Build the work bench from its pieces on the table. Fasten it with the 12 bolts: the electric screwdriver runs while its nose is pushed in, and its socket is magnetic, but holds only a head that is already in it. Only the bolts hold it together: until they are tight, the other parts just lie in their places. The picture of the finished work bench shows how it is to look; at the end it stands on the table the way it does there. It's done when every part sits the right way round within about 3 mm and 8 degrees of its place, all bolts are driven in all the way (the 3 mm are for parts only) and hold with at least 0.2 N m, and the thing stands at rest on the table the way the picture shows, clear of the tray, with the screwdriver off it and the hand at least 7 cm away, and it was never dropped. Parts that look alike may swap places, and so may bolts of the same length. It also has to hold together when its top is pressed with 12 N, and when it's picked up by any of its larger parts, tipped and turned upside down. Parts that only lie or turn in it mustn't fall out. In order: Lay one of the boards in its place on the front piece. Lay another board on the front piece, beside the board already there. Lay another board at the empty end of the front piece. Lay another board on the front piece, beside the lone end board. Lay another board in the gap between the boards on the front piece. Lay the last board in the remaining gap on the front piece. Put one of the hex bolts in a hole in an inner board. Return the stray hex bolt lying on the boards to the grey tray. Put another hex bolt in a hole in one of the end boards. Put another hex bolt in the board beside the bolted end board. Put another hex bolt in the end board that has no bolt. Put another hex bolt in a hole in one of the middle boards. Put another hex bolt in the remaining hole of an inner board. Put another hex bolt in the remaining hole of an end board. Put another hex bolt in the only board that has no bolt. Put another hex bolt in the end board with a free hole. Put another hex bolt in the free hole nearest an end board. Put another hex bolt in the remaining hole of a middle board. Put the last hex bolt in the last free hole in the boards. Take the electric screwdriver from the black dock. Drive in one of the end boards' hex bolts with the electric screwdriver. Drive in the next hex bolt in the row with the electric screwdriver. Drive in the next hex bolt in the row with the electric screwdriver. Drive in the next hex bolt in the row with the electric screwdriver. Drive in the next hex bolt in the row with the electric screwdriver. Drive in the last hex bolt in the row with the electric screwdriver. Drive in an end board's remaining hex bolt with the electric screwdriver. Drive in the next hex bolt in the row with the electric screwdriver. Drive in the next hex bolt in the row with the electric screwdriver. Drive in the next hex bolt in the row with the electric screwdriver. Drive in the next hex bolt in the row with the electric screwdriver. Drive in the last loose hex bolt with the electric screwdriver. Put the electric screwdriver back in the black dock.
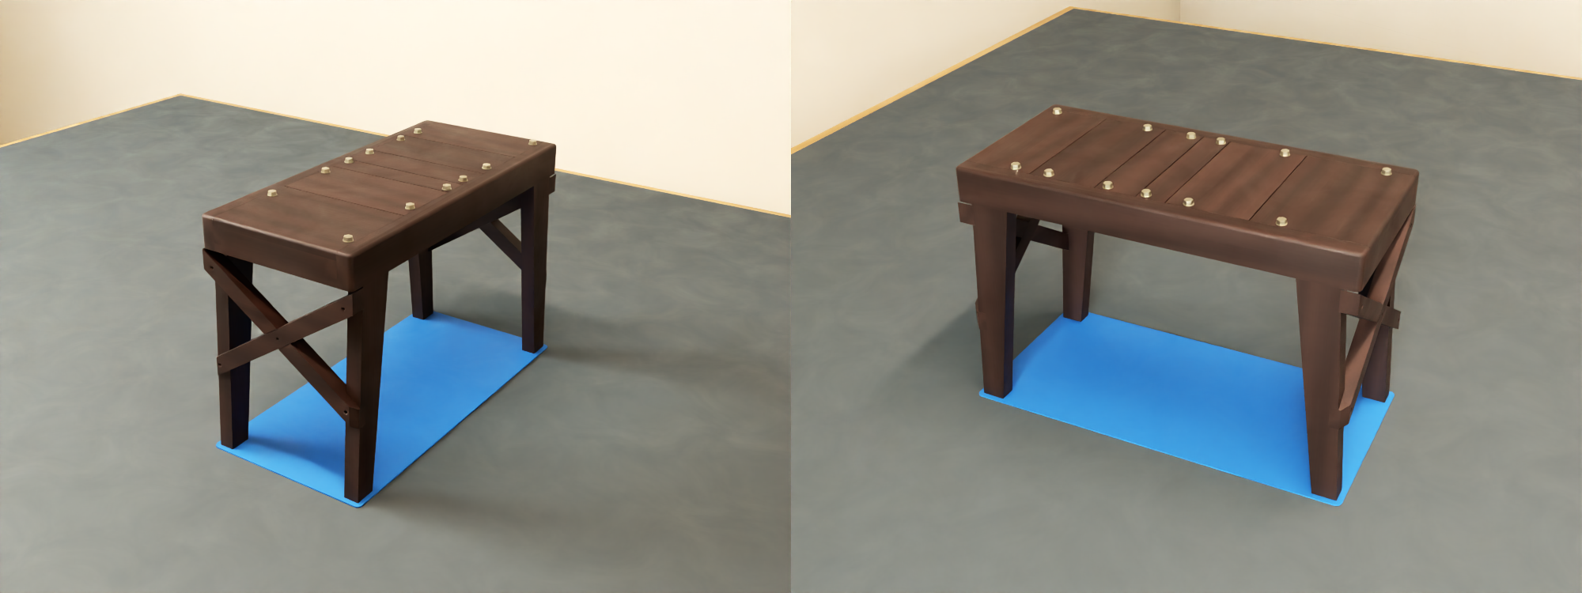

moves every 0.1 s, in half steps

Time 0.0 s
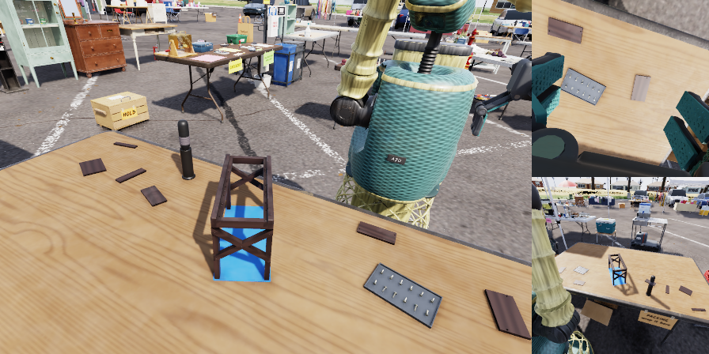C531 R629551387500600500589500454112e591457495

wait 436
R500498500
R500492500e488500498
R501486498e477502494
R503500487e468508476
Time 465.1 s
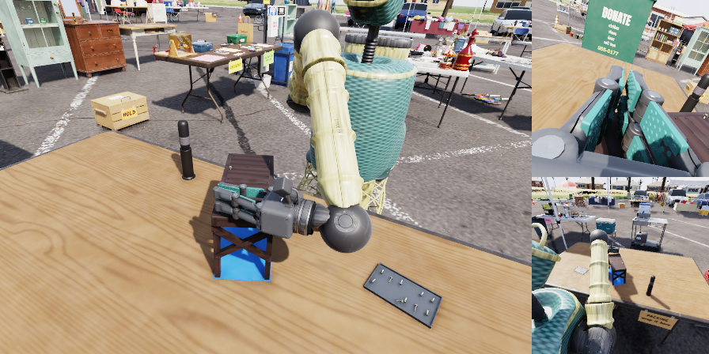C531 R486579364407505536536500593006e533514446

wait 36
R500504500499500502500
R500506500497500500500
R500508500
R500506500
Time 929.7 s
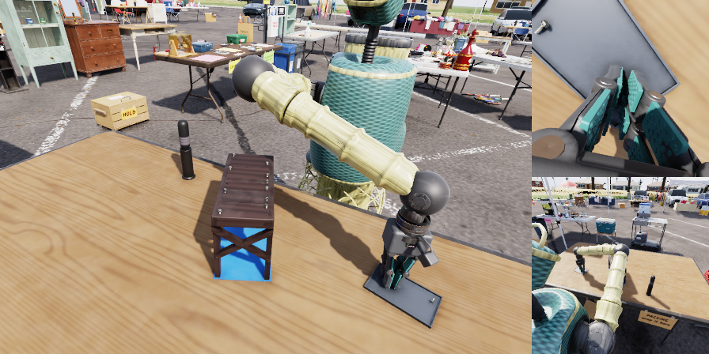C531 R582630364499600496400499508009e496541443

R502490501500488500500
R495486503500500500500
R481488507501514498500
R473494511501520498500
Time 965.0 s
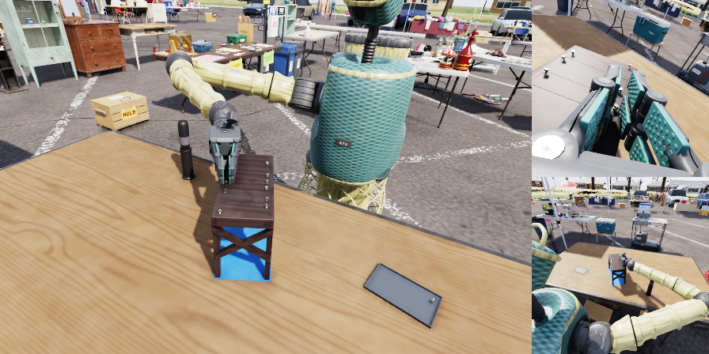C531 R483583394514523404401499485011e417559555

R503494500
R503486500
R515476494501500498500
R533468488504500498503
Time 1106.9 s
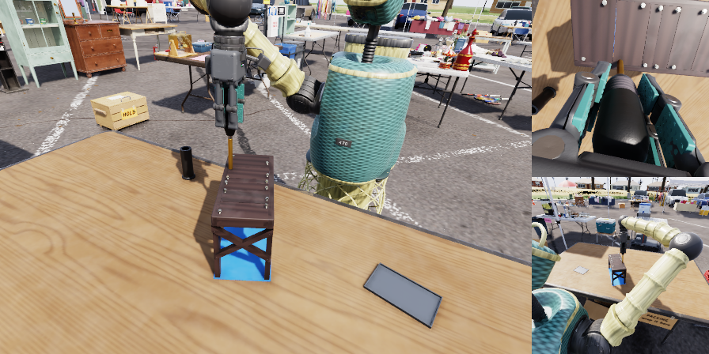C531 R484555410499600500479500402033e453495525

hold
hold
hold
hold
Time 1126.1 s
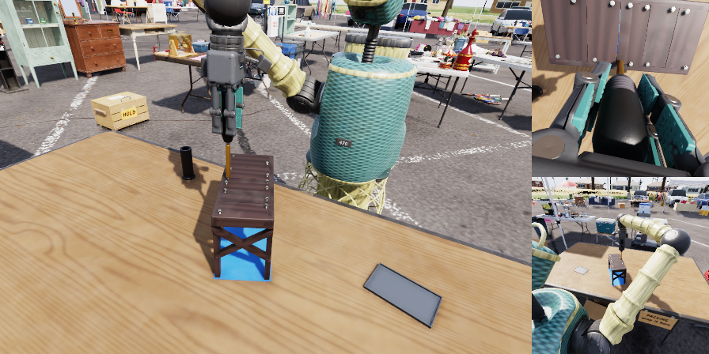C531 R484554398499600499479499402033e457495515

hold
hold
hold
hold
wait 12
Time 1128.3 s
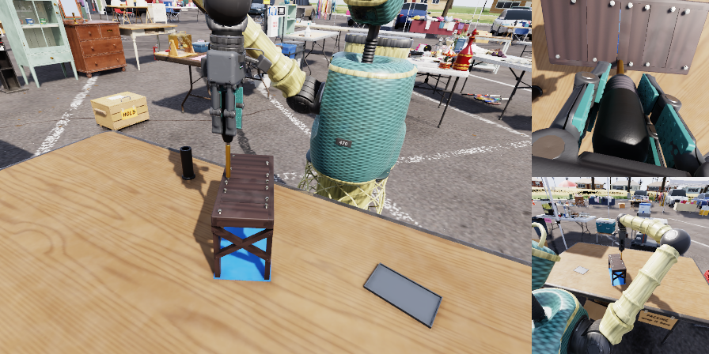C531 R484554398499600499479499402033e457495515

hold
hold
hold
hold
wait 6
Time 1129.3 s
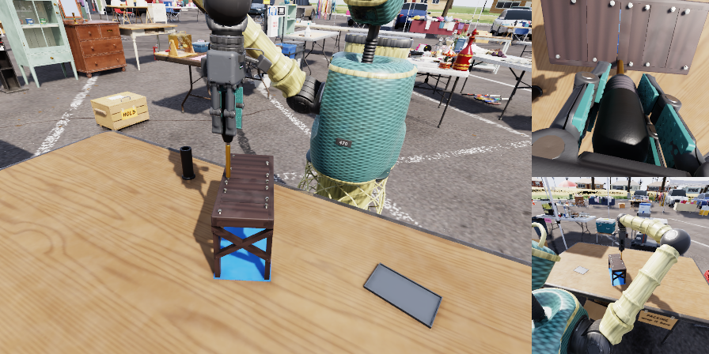C531 R484554398499600499479499402033e457495515

hold
hold
hold
hold
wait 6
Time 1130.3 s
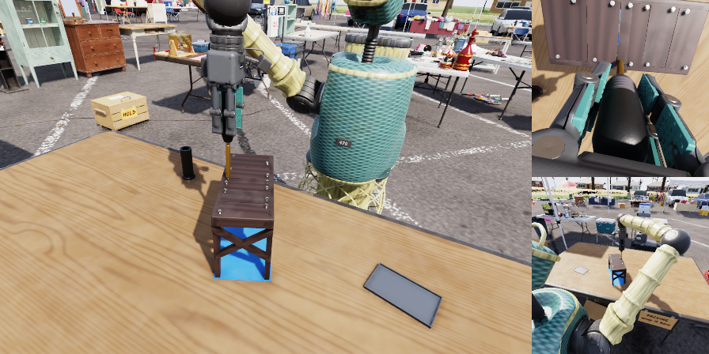C531 R484554398499600499479499402033e457495515

hold
hold
hold
hold
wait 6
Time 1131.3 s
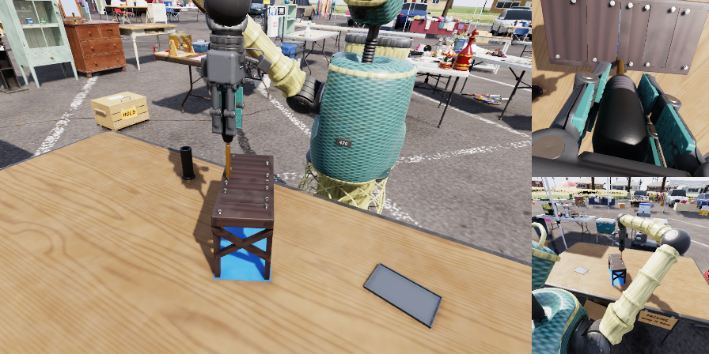C531 R484554398499600499479499402033e457495515

hold
hold
hold
hold
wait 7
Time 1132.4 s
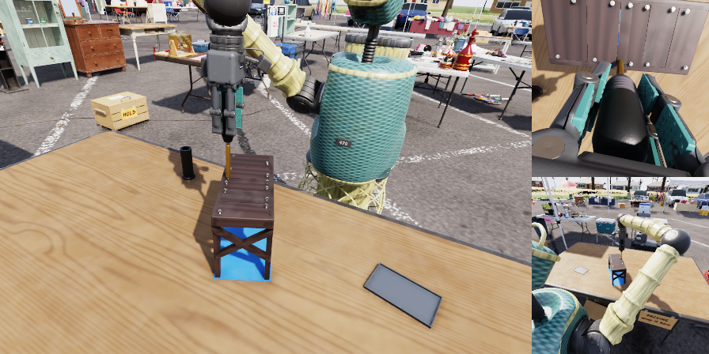C531 R484554398499600499479499402033e457495515

hold
hold
hold
hold
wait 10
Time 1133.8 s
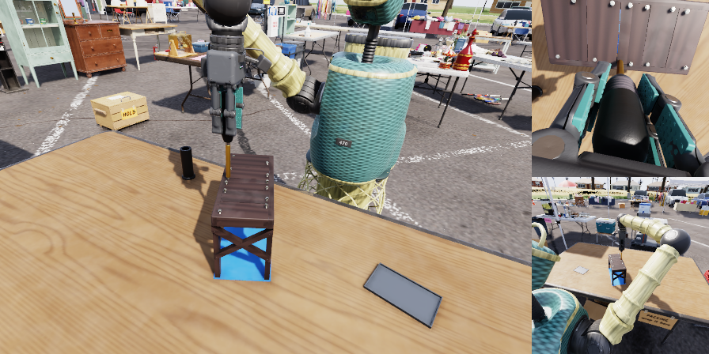C531 R484554398499600499479499402033e457495515

hold
hold
hold
hold
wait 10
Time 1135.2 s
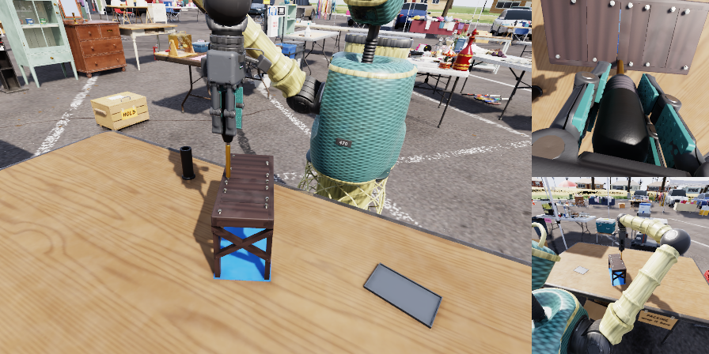C531 R484554398499600499479499402033e457495515

hold
hold
hold
hold
hold
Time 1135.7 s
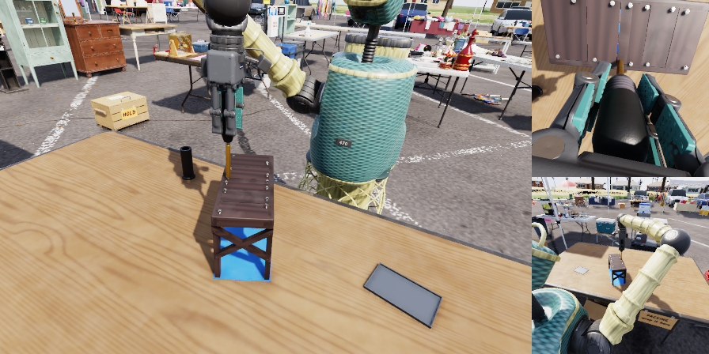C531 R484554398499600499479499402033e457495515

hold
hold
hold
hold
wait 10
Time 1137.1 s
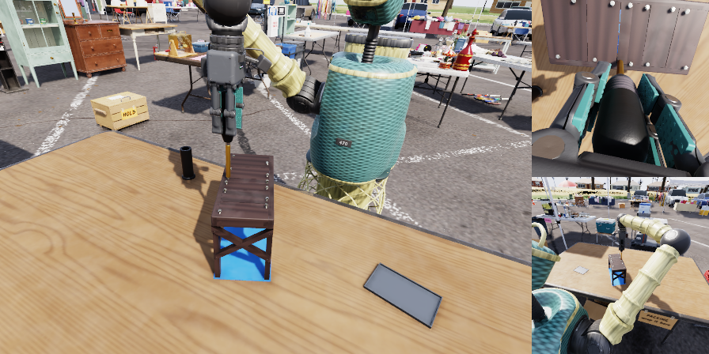C531 R484554398499600499479499402033e457495515

hold
hold
hold
hold
hold
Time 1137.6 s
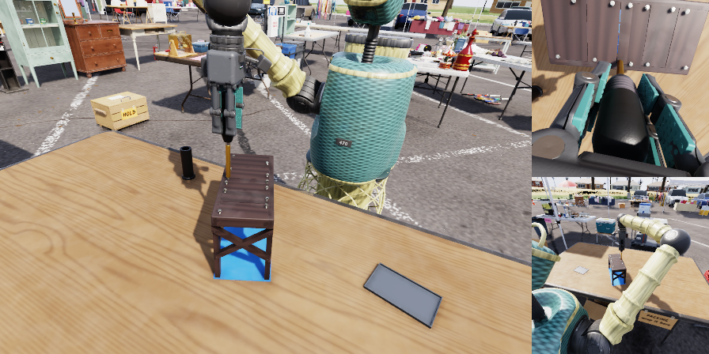C531 R484554398499600499479499402033e457495515

hold
hold
hold
hold
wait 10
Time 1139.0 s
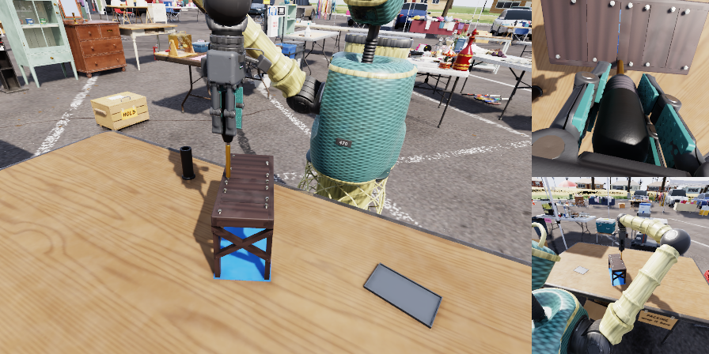C531 R484554398499600499479499402033e457495515

hold
hold
hold
hold
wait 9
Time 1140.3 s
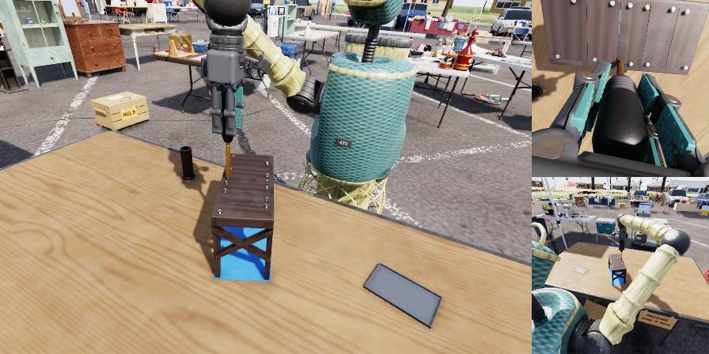C531 R484554398499600499479499402033e457495515

hold
hold
hold
hold
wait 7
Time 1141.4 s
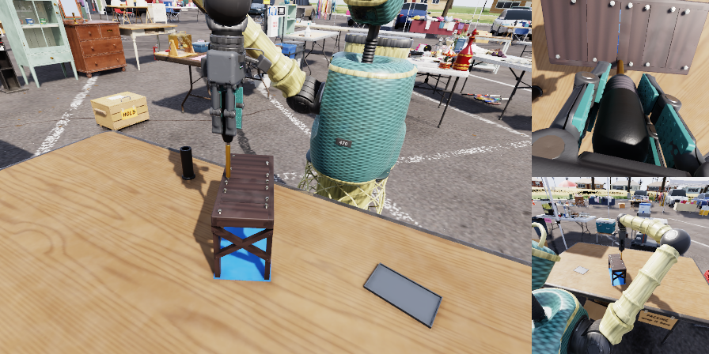C531 R484554398499600499479499402033e457495515

hold
hold
hold
hold
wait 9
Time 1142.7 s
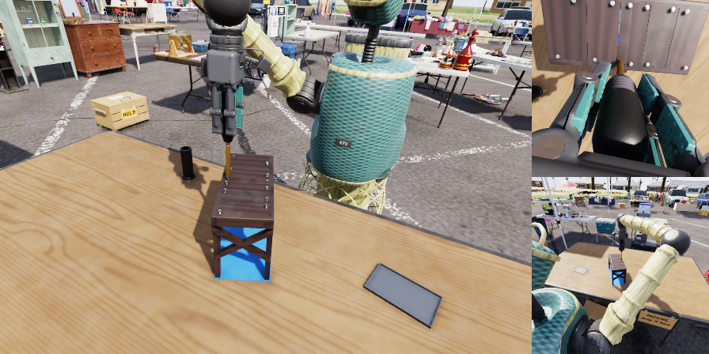C531 R484554398499600499479499402033e457495515

hold
hold
hold
hold
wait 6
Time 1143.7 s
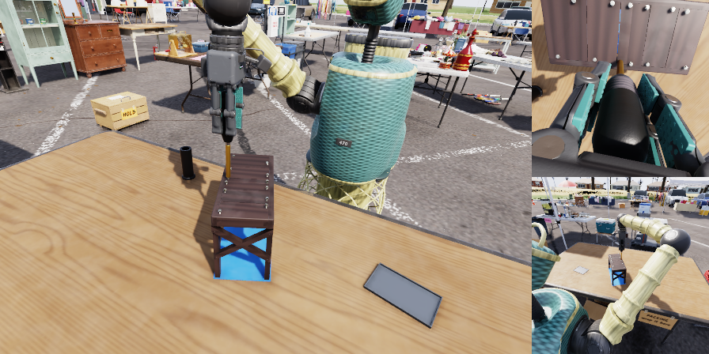C531 R484554398499600499479499402033e457495515

hold
hold
hold
hold
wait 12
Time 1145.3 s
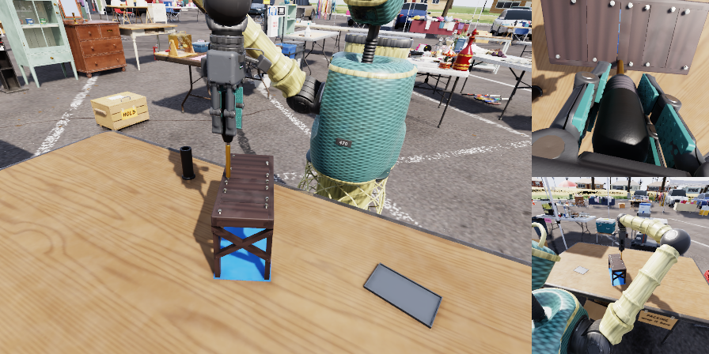C531 R484554398499600499479499402033e457495515

hold
hold
hold
hold
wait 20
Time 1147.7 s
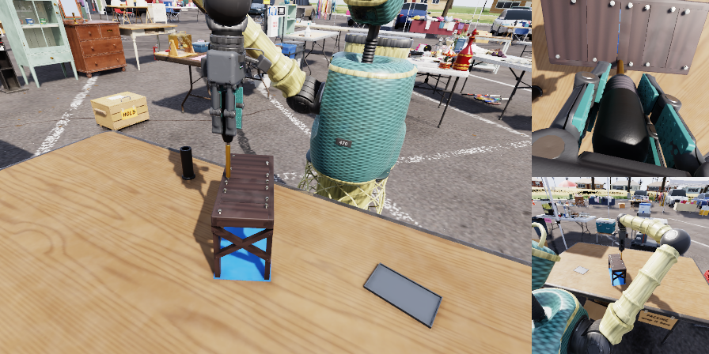C531 R484554398499600499479499402033e457495515

hold
hold
hold
hold
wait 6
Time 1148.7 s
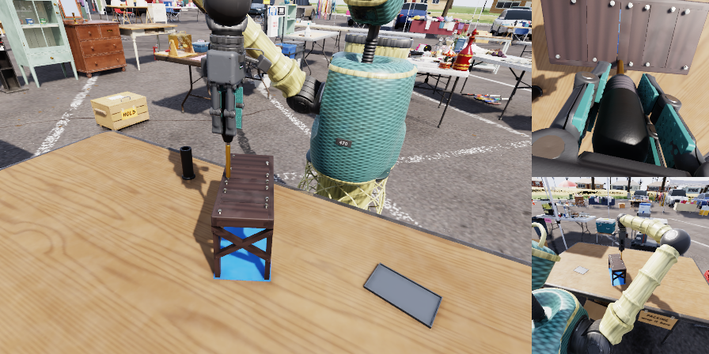C531 R484554398499600499479499402033e457495515

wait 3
R500518500
R500512500
R498502499
R500492500
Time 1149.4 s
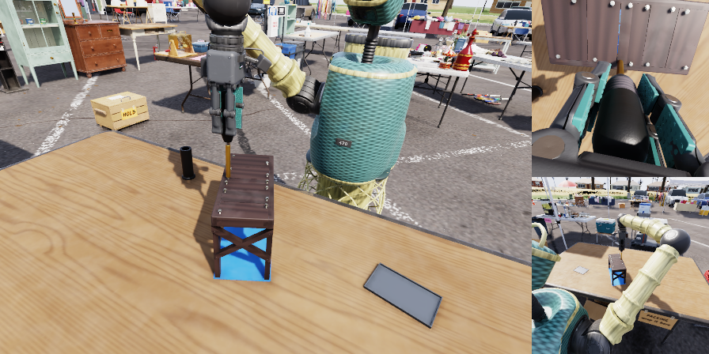C531 R484554398499600499479499402033e457495515

R500482500e500500497
R500476500
R500480500
R501494498
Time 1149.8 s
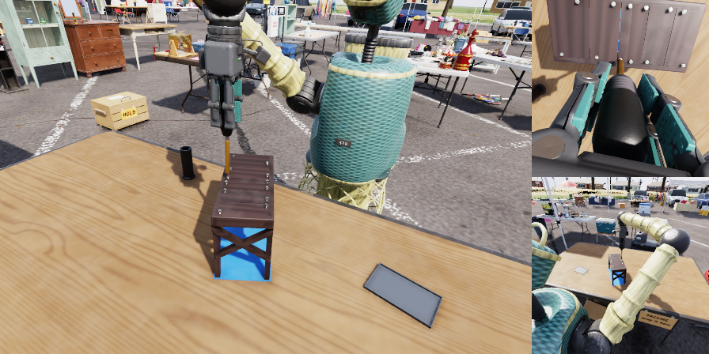C531 R484550398499600500479500402033e458495515

hold
hold
hold
hold
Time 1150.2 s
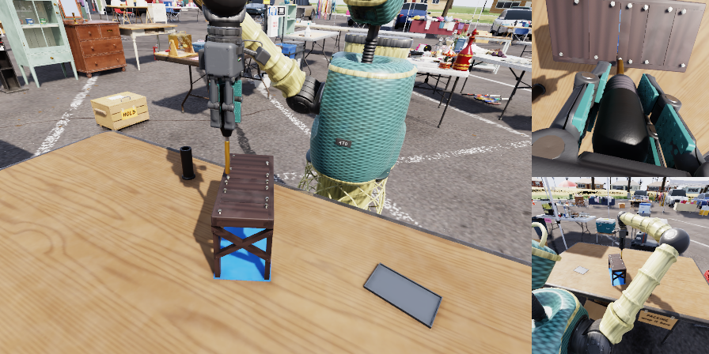C531 R484550397499600500479500402033e458495515

hold
hold
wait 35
R503504500
R504508498
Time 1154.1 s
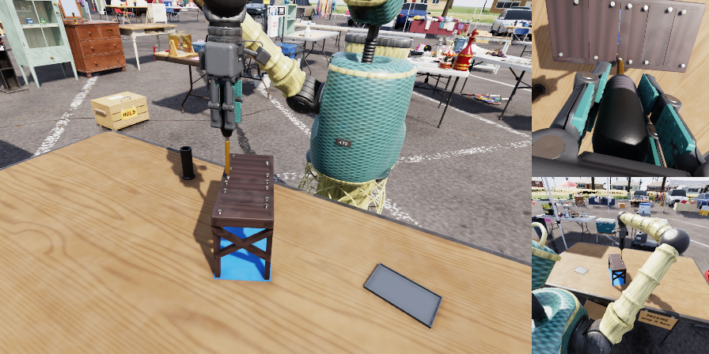C531 R484551397499600500479500402033e458495515

R503508500
R502506501
R500504500
hold
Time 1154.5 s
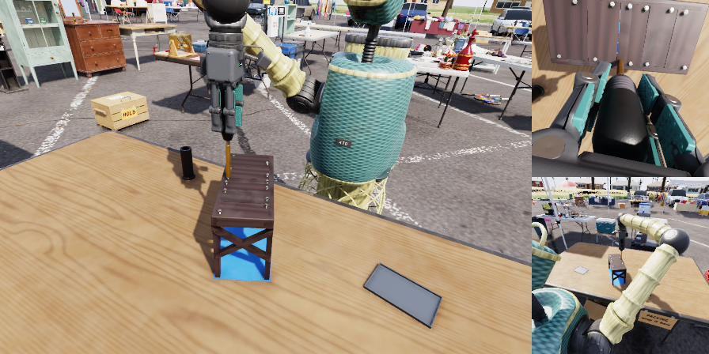C531 R484553397499600500479500402033e457495514

R502500501
R502500504
R501498506
hold
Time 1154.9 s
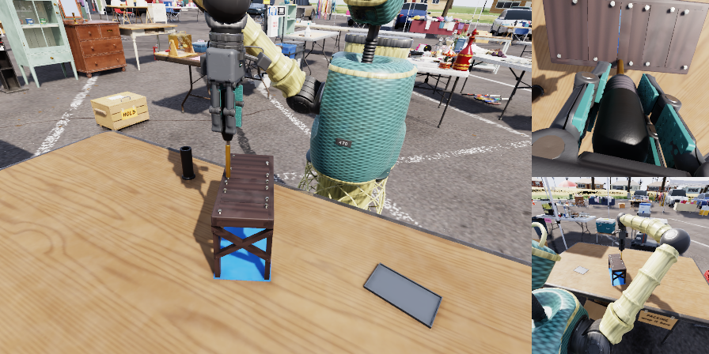C531 R484553398499600500479499402033e457495515

R499500502
R500502500
hold
R501504498
hold
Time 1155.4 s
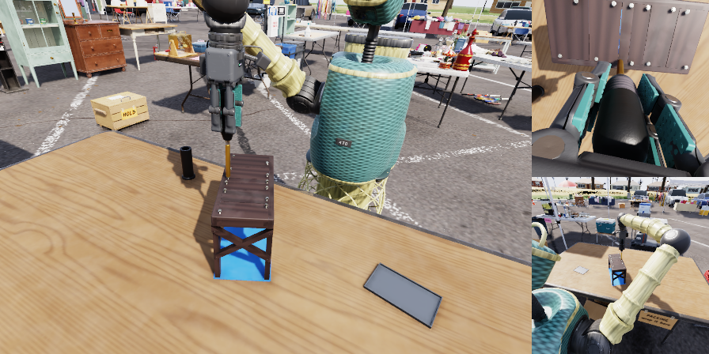C531 R484553398499600500479500402033e457495515

hold
hold
R500502500
hold
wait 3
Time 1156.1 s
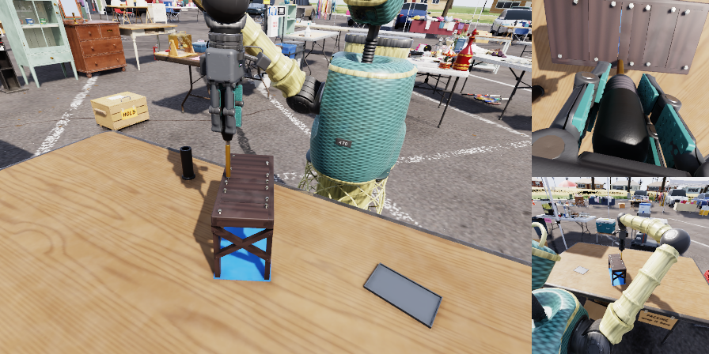C531 R484553398499600500479500402033e457495515

hold
hold
hold
hold
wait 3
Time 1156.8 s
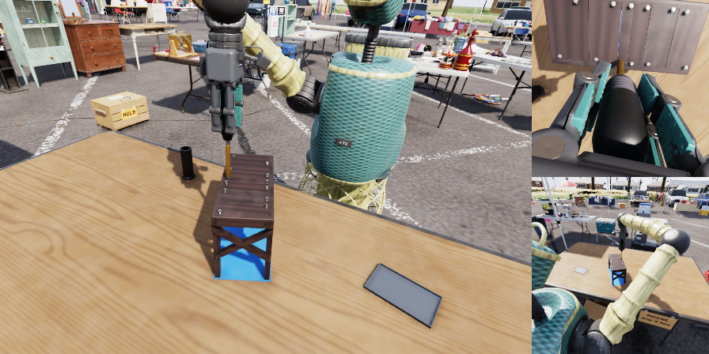C531 R484553398499600500479500402033e457495515

hold
hold
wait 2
R500504500
R500506500
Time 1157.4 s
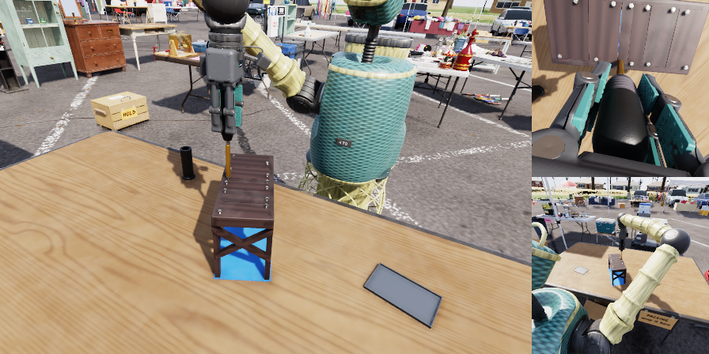C531 R484553398499600500479500402033e457495515

R500508500
R500508500
R500510500
R500512500
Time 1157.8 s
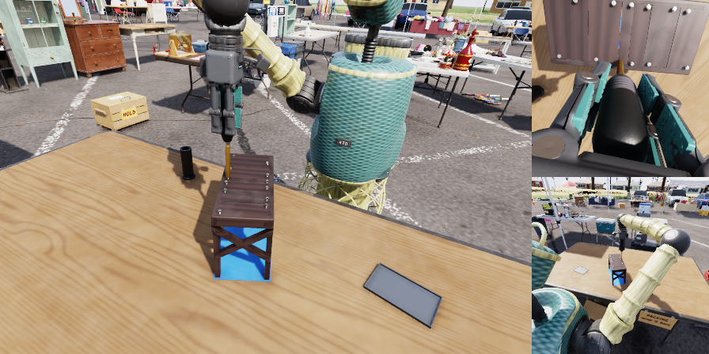C531 R484554398499600500479500402033e457495515

R501510498
R501510498
hold
R500510500
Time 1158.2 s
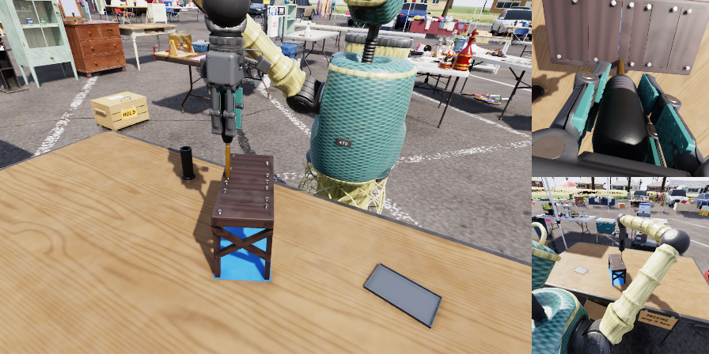C531 R484554398499600500479500402033e457495515

hold
hold
R501510498
Re491510498
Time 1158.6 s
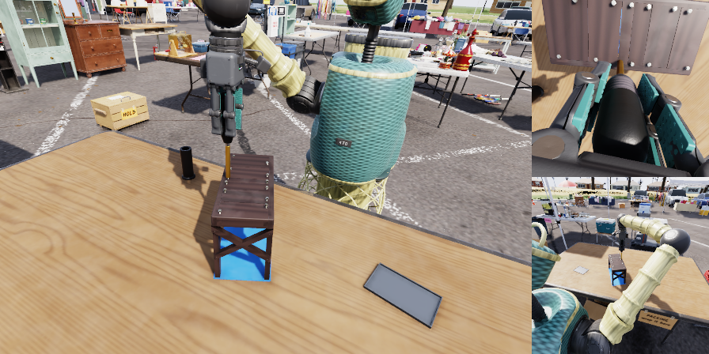C531 R484554398499600500479500402033e457495515

hold
R498510499
hold
hold
